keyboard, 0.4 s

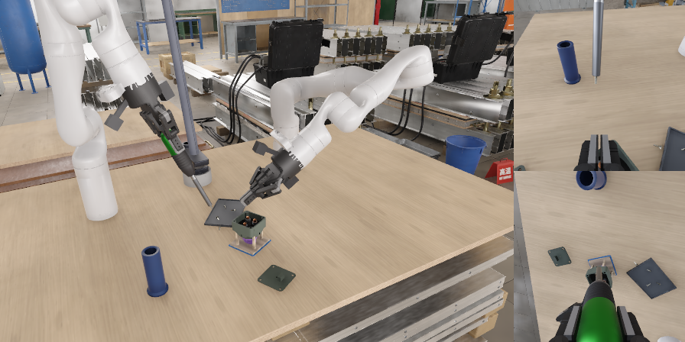R -195 287 771, 37 93 7, -57 17 80, 32. L -34 457 819, -76 59 -27, -32 1 95, 2. Camera 605, -1 43 90, 100 3 0

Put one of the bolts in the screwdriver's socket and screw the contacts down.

R> d78 f5 w32 k2 j12 x32 L> d23 f18 w21 k1 q3 j3 z5
